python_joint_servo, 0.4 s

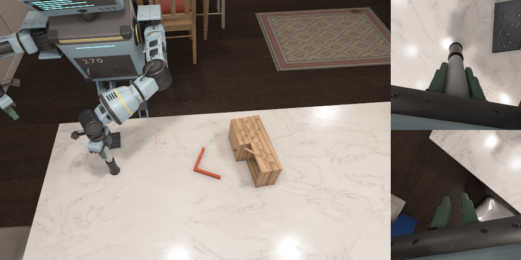R joints 114 71 -76 119 -82 103 -90, 408 -349 283, 0 0 -100, 65 76 0, 22. L joints 118 9 -104 72 -81 78 137, 557 18 165, 0 -1 -100, -96 26 0, 33. Torso joints 435. Base. Camera 1219 349 1166, -60 5 -80, 9 100 -1
right.servo_j([1.996, 1.235, -1.326, 2.084, -1.435, 1.796, -1.575])
right.gripper.move(0.022)
left.servo_j([2.062, 0.149, -1.819, 1.258, -1.420, 1.368, 2.388])
left.gripper.move(0.033)
torso.move(0.435)
base.move(0.000, 0.000, 0.000)

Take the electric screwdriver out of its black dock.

left.servo_j([2.099, 0.155, -1.796, 1.263, -1.395, 1.407, 2.386])
left.gripper.move(0.001)
